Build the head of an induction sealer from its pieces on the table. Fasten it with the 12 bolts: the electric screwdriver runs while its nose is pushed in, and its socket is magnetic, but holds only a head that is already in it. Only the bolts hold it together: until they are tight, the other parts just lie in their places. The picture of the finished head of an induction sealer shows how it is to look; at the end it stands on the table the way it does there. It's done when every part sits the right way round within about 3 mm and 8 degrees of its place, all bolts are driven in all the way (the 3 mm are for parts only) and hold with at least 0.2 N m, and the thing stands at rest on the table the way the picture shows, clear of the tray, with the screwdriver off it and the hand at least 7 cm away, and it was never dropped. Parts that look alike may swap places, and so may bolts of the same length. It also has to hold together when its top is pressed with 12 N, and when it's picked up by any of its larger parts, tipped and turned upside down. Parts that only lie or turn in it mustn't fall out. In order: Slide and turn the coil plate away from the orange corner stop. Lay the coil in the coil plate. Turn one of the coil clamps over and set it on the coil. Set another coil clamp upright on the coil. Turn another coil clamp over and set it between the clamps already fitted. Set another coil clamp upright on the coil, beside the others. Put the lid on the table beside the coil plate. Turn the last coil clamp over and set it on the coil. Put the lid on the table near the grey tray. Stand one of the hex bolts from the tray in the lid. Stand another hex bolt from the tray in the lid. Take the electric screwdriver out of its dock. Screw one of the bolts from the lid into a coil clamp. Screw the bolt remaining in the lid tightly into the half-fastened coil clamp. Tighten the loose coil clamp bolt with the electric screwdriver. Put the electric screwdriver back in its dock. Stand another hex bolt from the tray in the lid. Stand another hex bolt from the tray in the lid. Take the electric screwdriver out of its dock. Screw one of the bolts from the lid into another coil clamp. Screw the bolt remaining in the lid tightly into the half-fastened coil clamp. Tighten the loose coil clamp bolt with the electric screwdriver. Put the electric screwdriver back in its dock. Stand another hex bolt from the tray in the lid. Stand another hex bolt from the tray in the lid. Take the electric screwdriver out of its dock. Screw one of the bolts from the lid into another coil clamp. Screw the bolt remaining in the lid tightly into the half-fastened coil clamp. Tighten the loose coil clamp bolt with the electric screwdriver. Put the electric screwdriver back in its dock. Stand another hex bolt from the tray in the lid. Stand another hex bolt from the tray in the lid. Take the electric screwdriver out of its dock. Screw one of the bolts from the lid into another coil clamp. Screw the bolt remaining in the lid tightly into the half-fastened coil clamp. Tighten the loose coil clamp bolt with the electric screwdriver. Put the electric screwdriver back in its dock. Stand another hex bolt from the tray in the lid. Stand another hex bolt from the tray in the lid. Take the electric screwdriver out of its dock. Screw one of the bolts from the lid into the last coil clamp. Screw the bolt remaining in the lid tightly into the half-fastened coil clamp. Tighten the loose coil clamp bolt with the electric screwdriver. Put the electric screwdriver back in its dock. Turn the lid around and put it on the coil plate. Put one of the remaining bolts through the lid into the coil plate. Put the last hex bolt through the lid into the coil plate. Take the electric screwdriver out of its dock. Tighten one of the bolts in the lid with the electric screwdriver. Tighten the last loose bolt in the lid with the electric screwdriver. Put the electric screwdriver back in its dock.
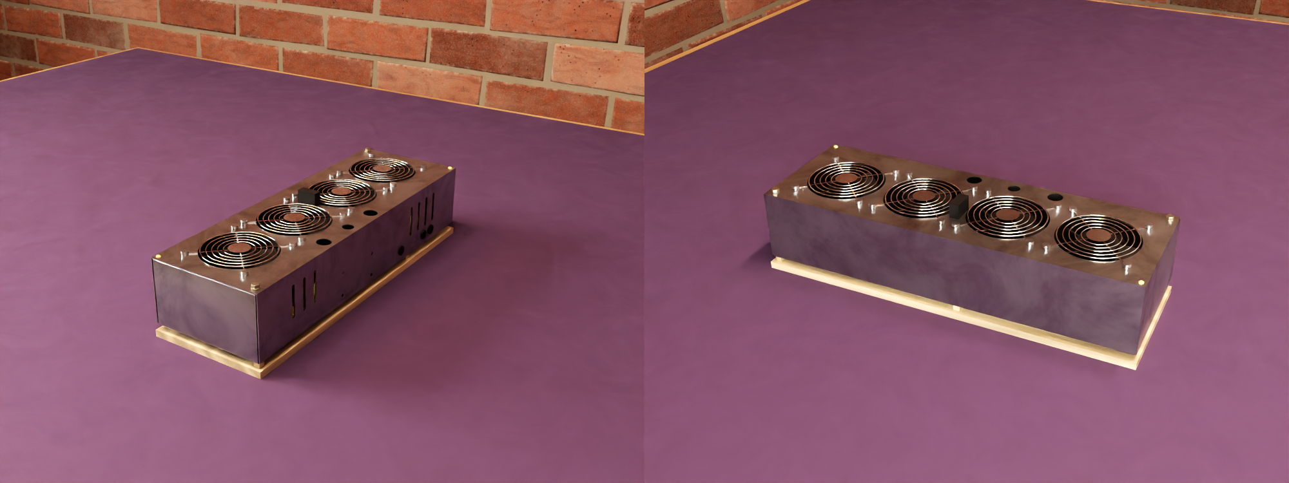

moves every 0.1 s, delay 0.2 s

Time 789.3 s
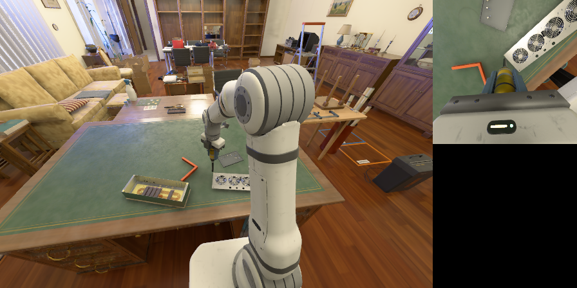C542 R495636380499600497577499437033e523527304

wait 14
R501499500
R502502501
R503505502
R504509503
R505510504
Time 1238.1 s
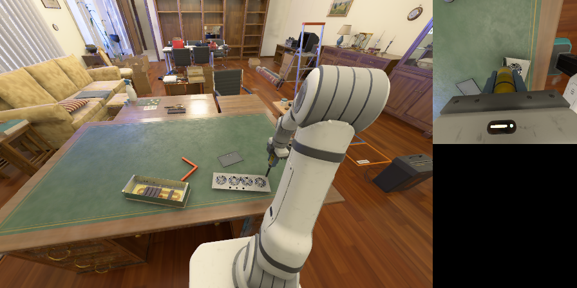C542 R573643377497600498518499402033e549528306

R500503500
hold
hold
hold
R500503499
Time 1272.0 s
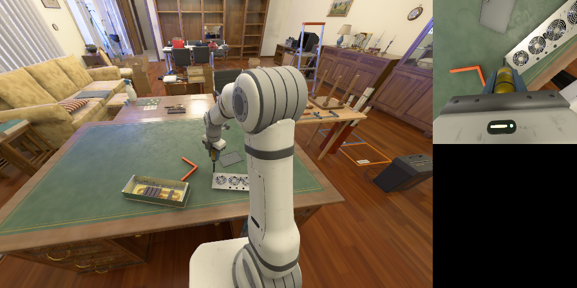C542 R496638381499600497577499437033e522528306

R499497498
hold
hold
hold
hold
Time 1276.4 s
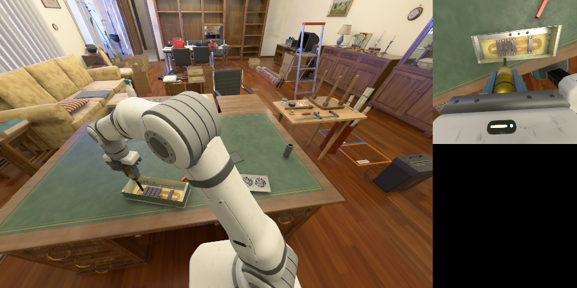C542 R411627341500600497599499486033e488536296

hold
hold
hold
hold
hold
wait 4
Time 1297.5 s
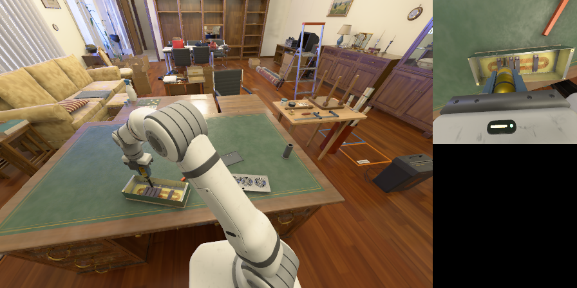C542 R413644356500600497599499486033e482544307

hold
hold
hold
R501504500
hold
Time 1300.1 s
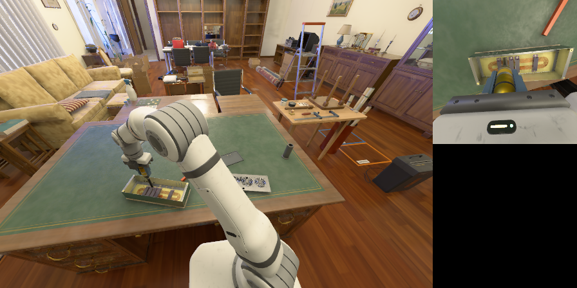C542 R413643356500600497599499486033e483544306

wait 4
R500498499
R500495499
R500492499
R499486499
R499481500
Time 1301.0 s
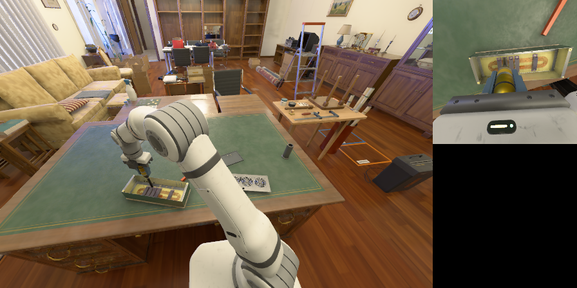C542 R413642356501600497599499486033e483543306

R500477500
R504475501500502500500
R511477503500506500500
R521482506500509500500
R532487510500514500500
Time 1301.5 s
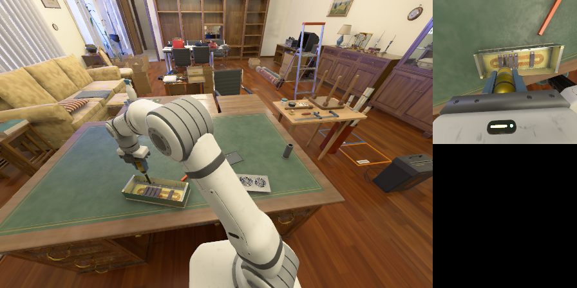C542 R414631356500600497599499484033e487539304

R540490512500519500500
R546493513500522500500
R550494513500523500500
R551495514500523500500
R551496514500523500500
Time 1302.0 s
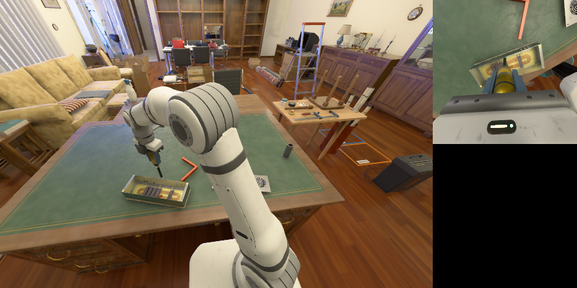C542 R434626363499600497588500453033e501532302

R550496515500523500500
R549495515500523499500
R550495515500523499500
R550496515500523499500
R551496515500524500500
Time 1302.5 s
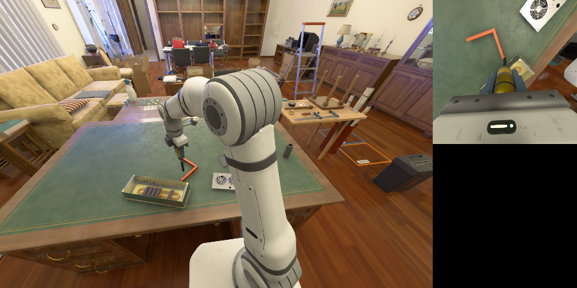C542 R462624373497600497560500420033e514527300

R550496515500523500500
R549497515500523500500
R547497516500523499500
R548497515500523499500
R549497515500523499500
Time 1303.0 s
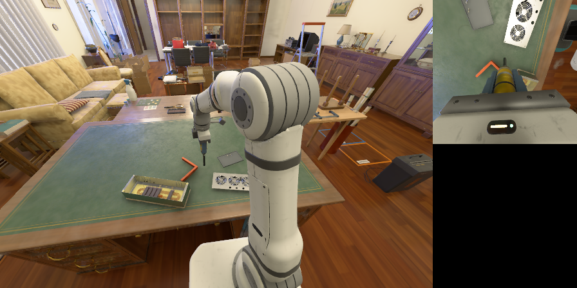C542 R491622382495600498520499402033e523526300

R549496515500524500500
R549495516500524500500
R549495515500523499500
R549495515500523499500
R549495514500523500500
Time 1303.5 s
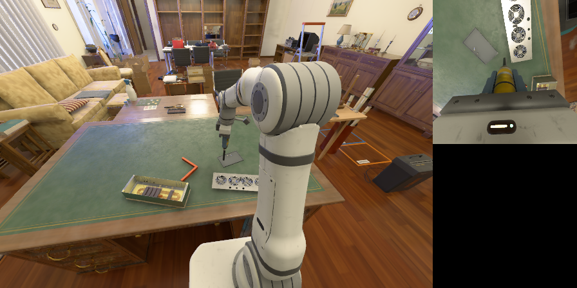C542 R516621389495600500480499402033e530526302

R549495514500523500500
R549495514500523499500
R549496515500523499500
R549497515500523500500
R548497515500524500500
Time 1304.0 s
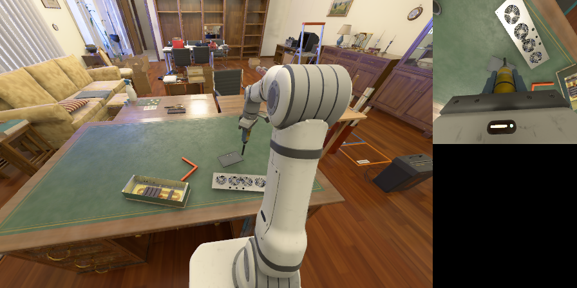C542 R547618397495600502437498422033e539528309

R548496515500524499500
R548495514500523499500
R548496514500523500500
R548497514500523500500
R549497515500523499500
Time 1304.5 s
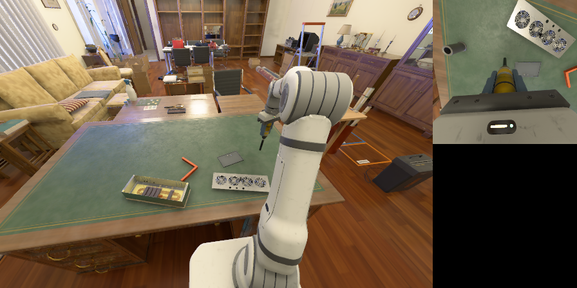C542 R571617404496600503412498453033e547533316

R550496515500523499500
R550496515500523500500
R548496515500522500500
R545496514500521499500
R541496512500520499500
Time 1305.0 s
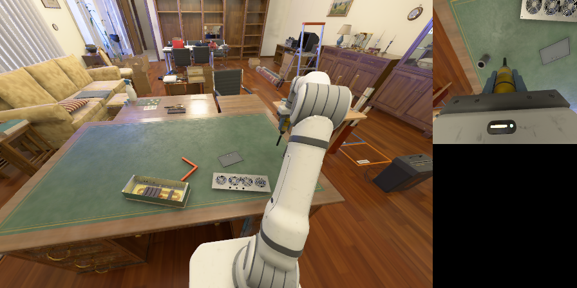C542 R601615411497600503400497500033e563545328

R534496509501517500500
R527497507501513500500
R518497505500508499500
R511498502500505499500
hold
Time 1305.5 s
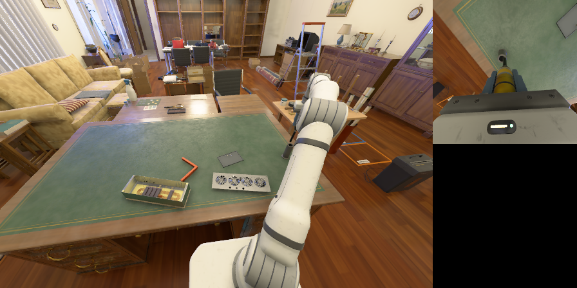C542 R619614416499600504405497530033e573556336

hold
R500499500
hold
R500499500
hold
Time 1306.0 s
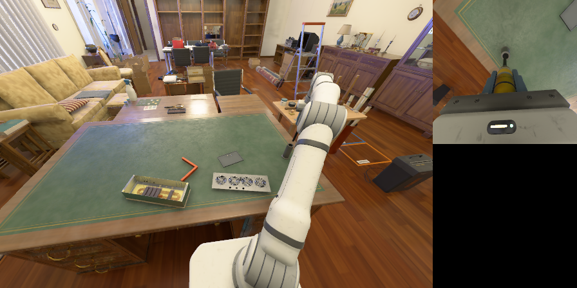C542 R621614416499600504406498533033e573557336

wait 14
R499502500
R499505500
R499511499
R499517499500500501500
R499521500
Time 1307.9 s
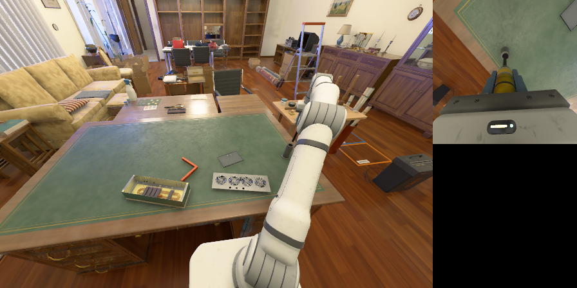C542 R621615416499600504406498533033e573557336

R500523500
R499526500
R499529499
R500532499
R501532499
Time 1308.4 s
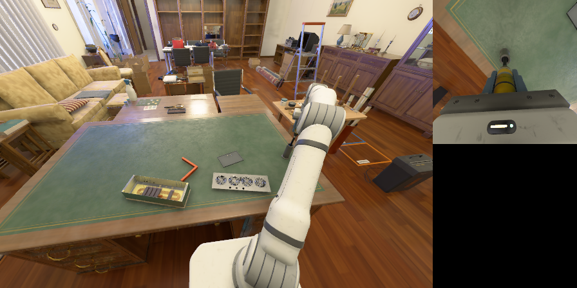C542 R621629417498600504406497533033e574558337

R500527500
R500521501
R499514500
R499510500
R499506500
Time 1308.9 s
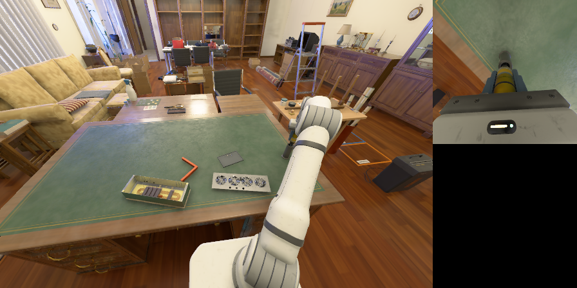C542 R621644417499600504406497533033e575562339

R500504500500500500522
hold
hold
hold
hold
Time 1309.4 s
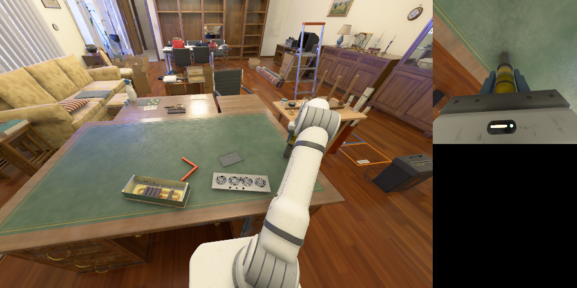C542 R621647417499600504406497533045e575563340

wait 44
R500498500
R500495500
R500489500
R500484500
R500478500
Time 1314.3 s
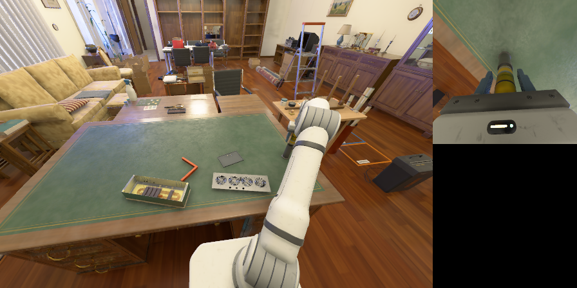C542 R621646417499600504406497533055e575562339

R500475500
R500473500
R500473500
R497475498
R493478496
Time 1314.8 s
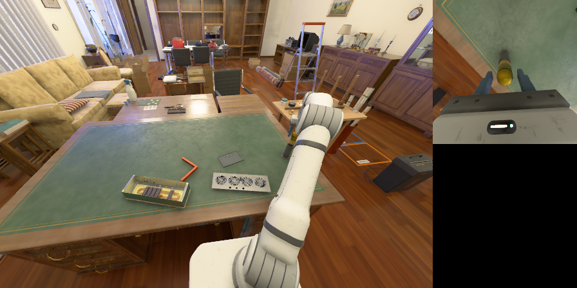C542 R621633417499600504406497533055e574559337

R486483492500498500500
R480489489500497500505
R474496485500497500500
R469503481500497500500
R465509480500497500500
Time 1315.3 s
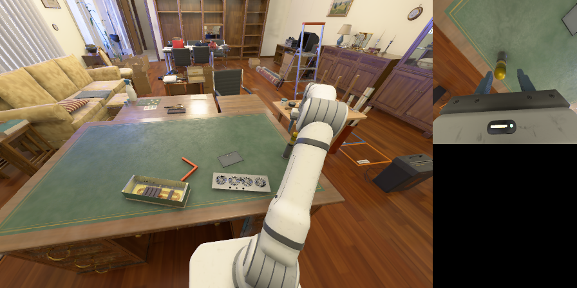C542 R615624414499600504405497531055e570552333

R464512479500497500500
R463515478499496500500
R462516476499496500500
R460517475500496500500
R459517475500496500500
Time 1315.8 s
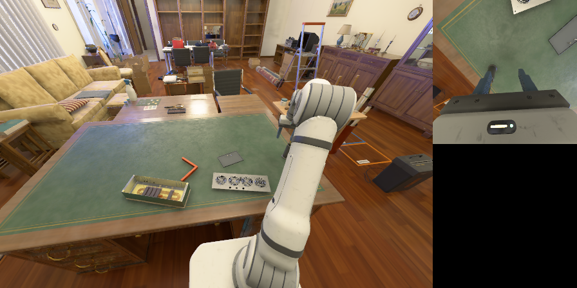C542 R597629403499600504403498525060e559540323

R458517475500496500500
R459518476500496500500
R460517476500496500500
R460517476500496501500
R459518475500496501500
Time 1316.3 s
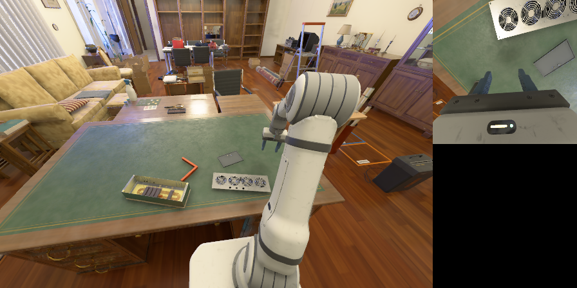C542 R575639390500600504402499518060e549532315

R459519475500496500500
R459521477500496500500
R461524478499496500500
R467524479499496500500
R474522482500497501500
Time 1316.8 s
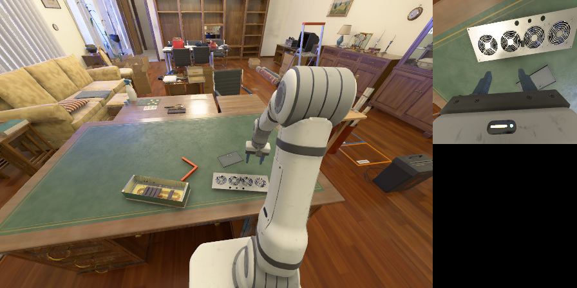C542 R551651376499600504400499510060e539529310

R481517487500498501500
R488513492
R494508495500499500500
hold
hold
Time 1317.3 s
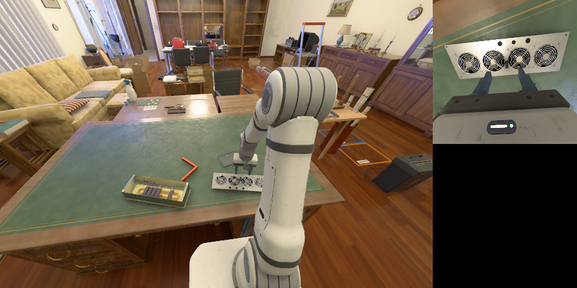C542 R540661368499600504400499506060e536530312

hold
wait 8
R500500500500500500465
R500502500
R499506501
R499512501
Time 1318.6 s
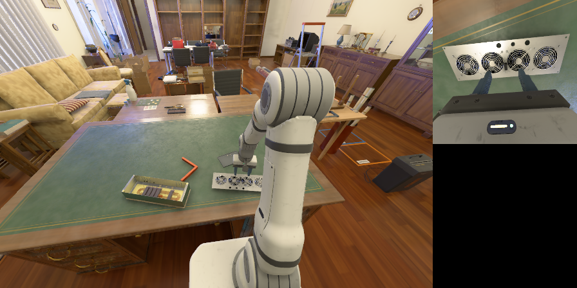C542 R539661368499600504400499505060e536530312

R498516500
R499518499
R499517499
R500512500
R501507500
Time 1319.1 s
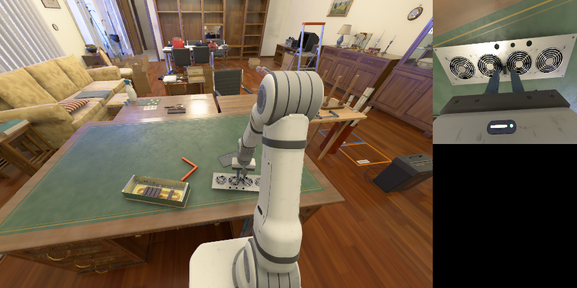C542 R539668368499600504400499505025e535533317

R501503500
hold
R500500500500500500476
hold
hold
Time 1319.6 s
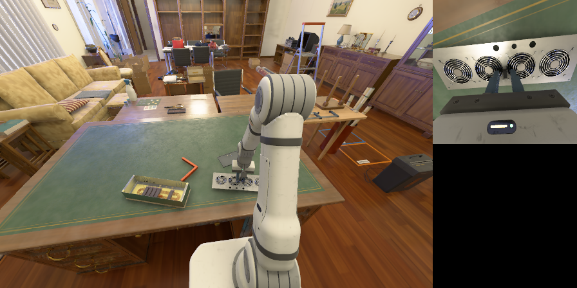C542 R539671368499600504400499505025e535535321

hold
hold
hold
hold
hold
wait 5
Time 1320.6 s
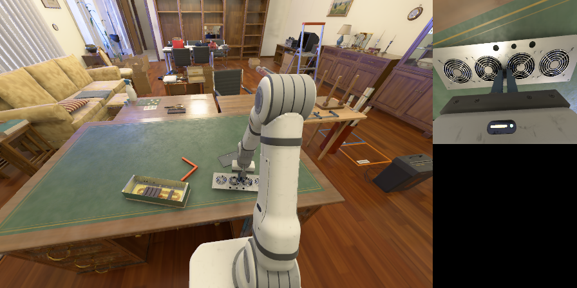C542 R539672368499600504400499505008e535535321

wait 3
R500498500
R499495500
R497490500500498500500
R494486501500494500500
R488483504500489500500
R480481506499483500500
R472481507499478500500
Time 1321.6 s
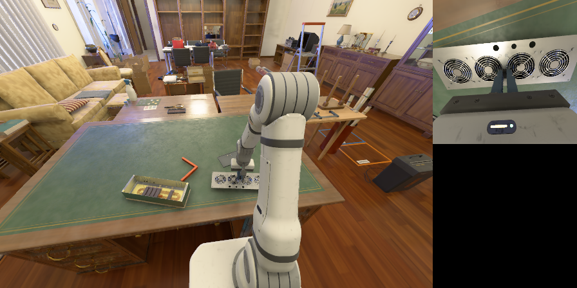C542 R537667369499600504400499499008e535533318

R466484508500473501500
R462486507500470501500
R462487505500470500500
R462488502500470500500
R461490500500469501500
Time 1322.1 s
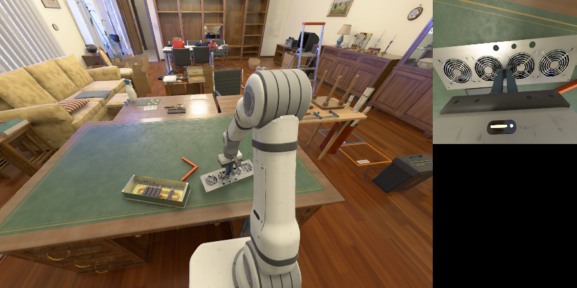C542 R519659374497600502412499453008e528531314

R460491498500469501500
R460492498500469500500
R460492497500470500500
R459492496499470500500
R459492493499469500500
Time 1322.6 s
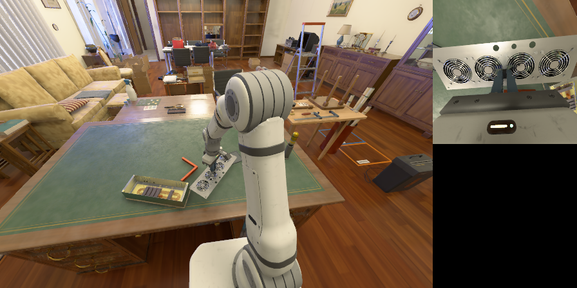C542 R494654375497600501458499409008e518531311

R459492491500469501500
R459492489500470501500
R459493488500470500500
R458493486500470500500
R459494484500469500500
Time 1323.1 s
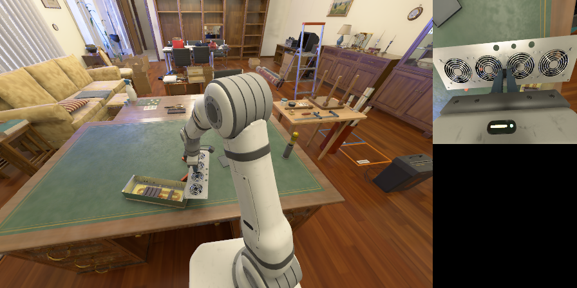C542 R472651370497600498510498400008e510532309

R460495482500469501500
R460498481500470501500
R461498480500470500500
R462498477500470500500
R462499475500470500500
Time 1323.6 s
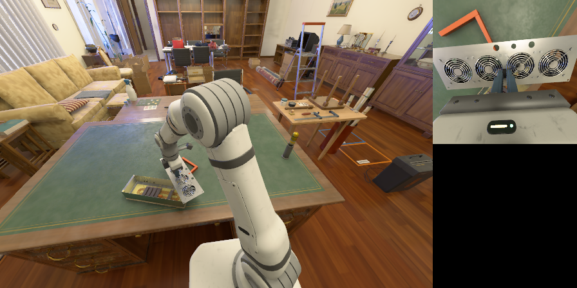C542 R449649360498600497563499423008e501533305

R463501474500469500500
R466502474500471500500
R472502476500475501500
R478501480500481501500
R485500486500487500500
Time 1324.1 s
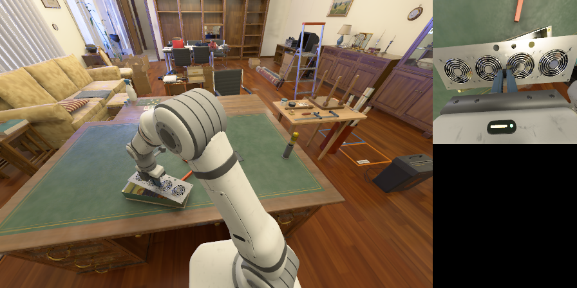C542 R427650344500600497596499473008e490536300

R491500492500492500500
R496499497
hold
hold
hold
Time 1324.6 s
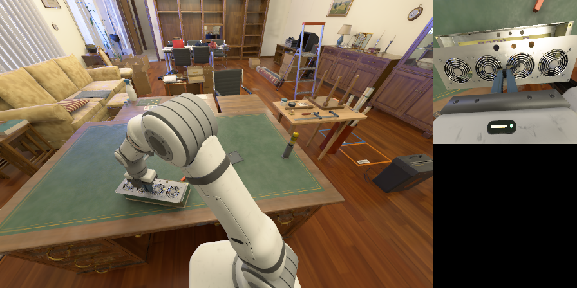C542 R422650339500600497599499486008e487537298

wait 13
R500499501
R501501503
R502503507501500499500
R503505511503500499500
R503507512
R503508510502500500500
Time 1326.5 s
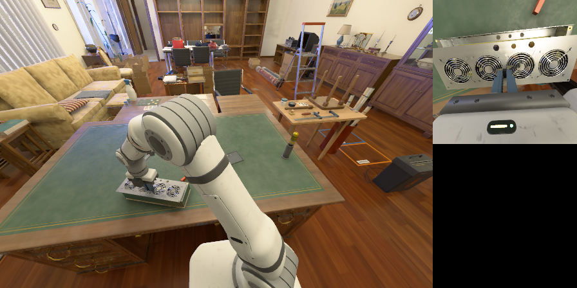C542 R422652342501600499599499486008e486538300

R502508507
R501508502
R500506500
R500504499
R500502499
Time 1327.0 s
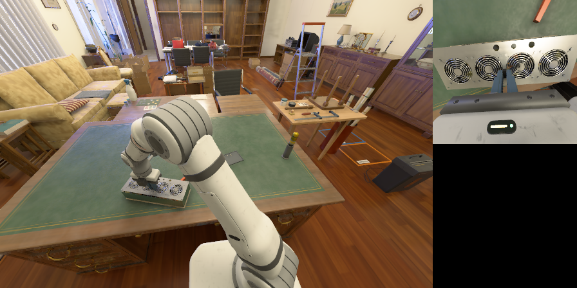C542 R423657345501600500599499486008e485540302

hold
hold
R500498500
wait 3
R500500500
hold
R500501500
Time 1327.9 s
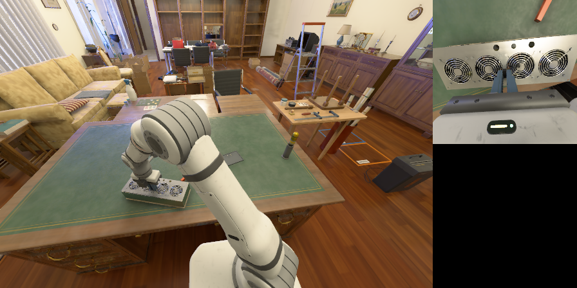C542 R423658345501600500599499486008e484541302

hold
R500500500
R500501500
hold
R500498500
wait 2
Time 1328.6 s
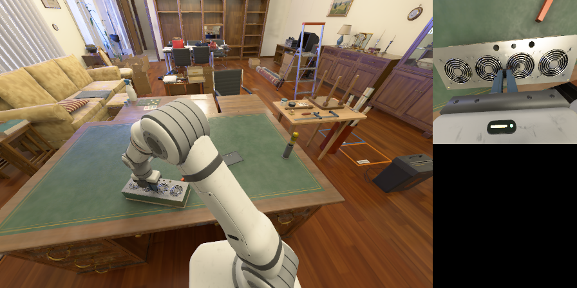C542 R423659345501600501599499486008e484541303

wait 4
R500499499
R500500499
R500500499
R500500499
R501500499
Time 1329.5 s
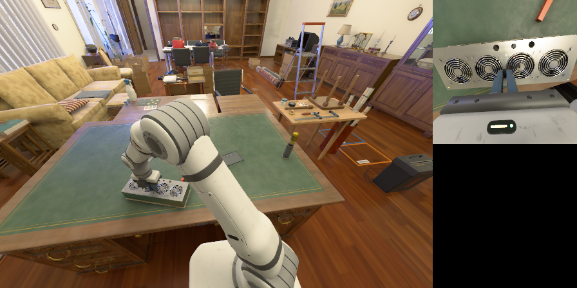C542 R423659345501600501599499487008e484541303

hold
R502500500500500500500
hold
R502500501
R501500501
hold
R500500501
R500500500
hold
R500500499
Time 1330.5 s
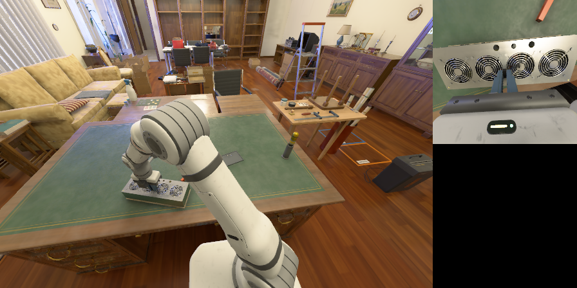C542 R423659345501600501599499487008e484541303

hold
R501500500
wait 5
R501501500500500500514
hold
hold
hold
hold
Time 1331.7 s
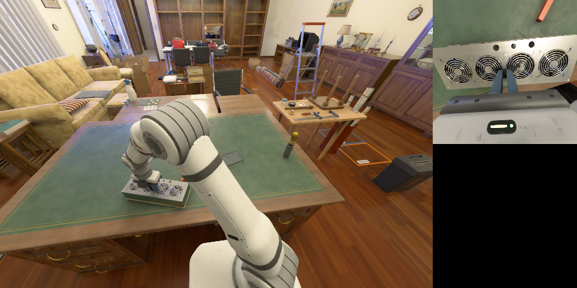C542 R423659345501600501599499487018e483541303

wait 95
R500498500
R500495500
R502491501500501500500
R504488502500502500500
R511488507500505500500
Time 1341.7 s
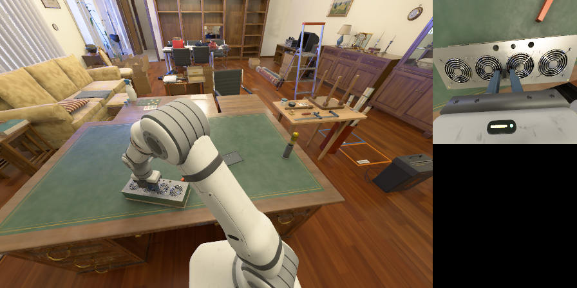C542 R423658345501600501599499487022e484540302

R518491513500509500504
R526497521500513501500
R532502526500516502500
R531505524500515501497
R525504518500512501500
